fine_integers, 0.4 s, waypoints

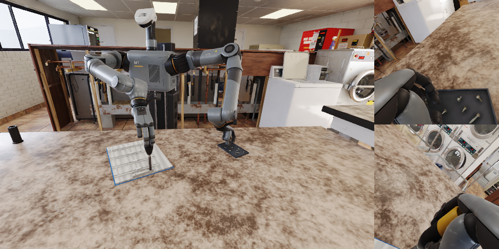R 595 227 919, 2 4 -100, 82 57 4, 27, tips 17 27 123, 26 70 124, 6 70 123, -14 42 56. L 276 552 782, 12 23 -97, 96 -26 6, 1, tips 17 -34 107, 25 -59 109, 6 -44 75, -13 -40 67. Base. Camera 1150 526 1245, -90 -23 -38, -26 97 2
59494,22711,91915,14527,27798,681,2653,1710,2713,12279,2564,7009,12428,560,7022,12346,-1352,4244,5639,27569,55235,78153,-23885,-18394,-3642,145,1730,-3355,10740,2506,-5928,10903,560,-4370,7503,-1312,-4036,6651,0,0,0

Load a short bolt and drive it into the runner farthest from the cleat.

59494,22711,92315,14642,27673,749,1188,2191,6119,10887,2566,5334,12027,460,5280,11720,-1342,4248,5631,27554,55252,78150,-23880,-18392,-3664,161,1726,-3391,10777,2535,-5959,10929,560,-4372,7513,-1332,-4029,6604,0,0,8
